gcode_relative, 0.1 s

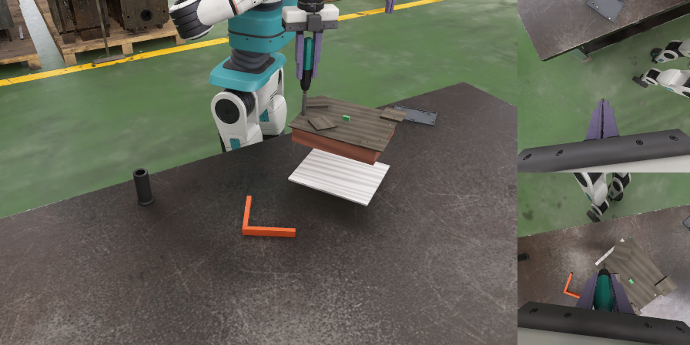R 334 -404 312, 0 -1 -100, 83 56 0, 27. L 399 390 264, 0 1 -100, -76 -65 0, 2. Base. Camera 673 -1458 802, -33 73 -59, 91 41 0

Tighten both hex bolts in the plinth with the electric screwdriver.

T1 G91 G1 X0.0 Y0.0 Z0.0 A-0.1 B0.0 C0.3 S0.1
T2 G91 G1 X0.0 Y0.0 Z0.0 A0.0 B0.0 C0.0 S0.1
